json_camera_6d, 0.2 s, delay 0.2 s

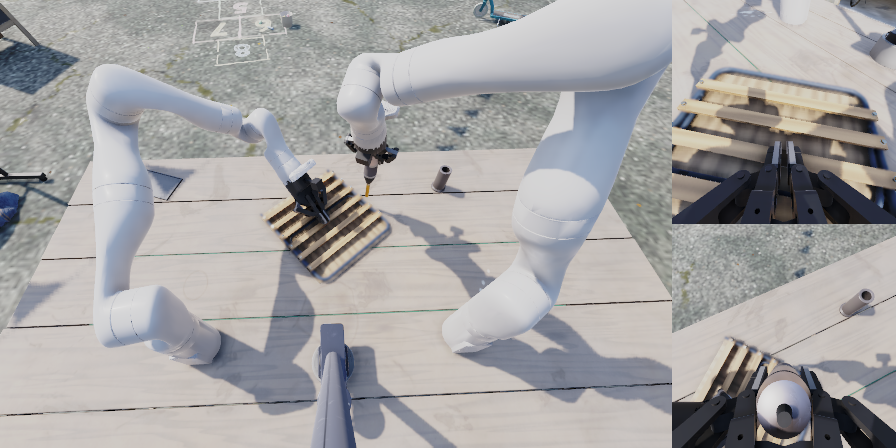R 97 -179 793, 17 13 98, 92 34 -21, 38. L -42 -26 911, 55 78 30, -62 62 -48, 6. Camera 811, 0 -52 -85
{"right": {"position": [0.097, -0.179, 0.793], "rotation": [0.356, -0.932, 0.061, 0.919, 0.337, -0.206], "gripper": 0.038}, "left": {"position": [-0.042, -0.026, 0.911], "rotation": [0.558, -0.077, -0.826, -0.620, 0.623, -0.477], "gripper": 0.006}}

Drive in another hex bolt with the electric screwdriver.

{"right": {"position": [0.080, -0.202, 0.801], "rotation": [0.213, -0.973, 0.088, 0.971, 0.201, -0.126], "gripper": 0.028}, "left": {"position": [-0.043, -0.024, 0.915], "rotation": [0.565, -0.075, -0.822, -0.617, 0.622, -0.481], "gripper": 0.008}}
